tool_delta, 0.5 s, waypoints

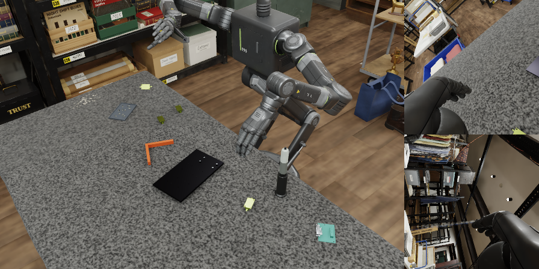R -229 662 1461, -64 31 -70, 47 -57 -68, 96, tips 15 -12 123, 21 106 124, 4 106 125, -13 107 122, -28 104 102. L 122 840 1019, 0 100 1, 80 -1 60, 96, tips 15 12 123, 21 -106 124, 4 -106 125, -13 -107 122, -28 -104 102. Base. Camera 1155, -3 61 79, 100 5 0

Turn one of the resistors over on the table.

R515414524548527544500r500500500 Lt500500500
